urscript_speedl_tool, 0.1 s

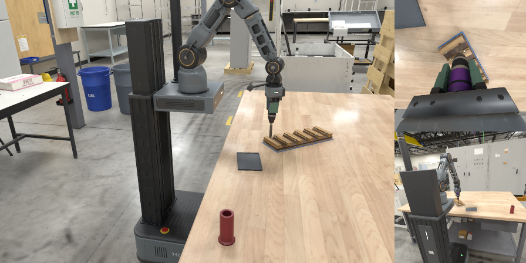R 320 445 1320, 0 100 0, -2 0 100, 36. Base. Camera 616, -1 38 92, 100 3 0

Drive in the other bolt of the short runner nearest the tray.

speedl(in_tool([0.000, 0.000, 0.000, 0.00, 0.00, 0.00]), a=5)
rq_move(185)
set_base([0.000, 0.000, 0.00])
